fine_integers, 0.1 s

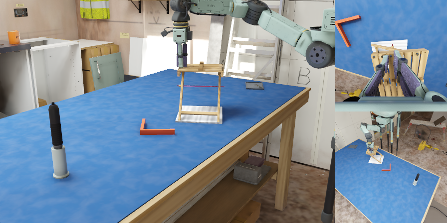R 743 251 226, -2 0 -100, 39 -92 -1, 12. Base. Camera -122 1554 529, 56 -77 -32, -81 -58 -1
74288,25052,22587,-30758,-6273,247,1199,0,0,0

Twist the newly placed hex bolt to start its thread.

74405,24867,22597,-29506,-10833,311,1200,8,11,0
